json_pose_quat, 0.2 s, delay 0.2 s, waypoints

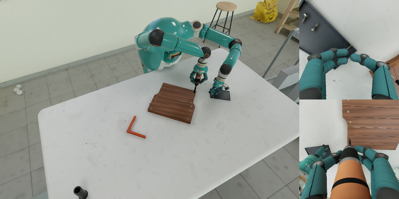R 482 -3 176, 0 0 -100, -67 -74 0, 25, tips 0 -22 145, 12 22 146, -12 19 146. L 538 137 28, 1 -13 -99, 11 -99 13, 4, tips 0 11 130, 12 -10 131, -12 -10 131. Base. Camera 1151 -687 1065, -58 27 -77, 44 90 -1
{"right": {"position": [0.482, -0.003, 0.176], "rotation": [0.003, -0.933, 0.361, 0.000], "gripper": 0.025, "thumb": [0.000, -0.022, 0.145], "index": [0.012, 0.022, 0.146], "middle": [-0.012, 0.019, 0.146]}, "left": {"position": [0.538, 0.137, 0.028], "rotation": [0.064, 0.996, 0.055, 0.003], "gripper": 0.004, "thumb": [0.000, 0.011, 0.130], "index": [0.012, -0.010, 0.131], "middle": [-0.012, -0.010, 0.131]}, "base": [0.000, 0.000, 0.000]}

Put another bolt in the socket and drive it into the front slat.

{"right": {"position": [0.482, -0.003, 0.172], "rotation": [0.003, -0.932, 0.362, -0.001], "gripper": 0.010, "thumb": [0.000, -0.007, 0.139], "index": [0.012, 0.009, 0.142], "middle": [-0.012, 0.012, 0.144]}, "left": {"position": [0.541, 0.138, 0.018], "rotation": [0.052, 0.997, 0.063, 0.007], "thumb": [0.000, 0.011, 0.129]}, "base": [0.000, 0.001, 0.000]}
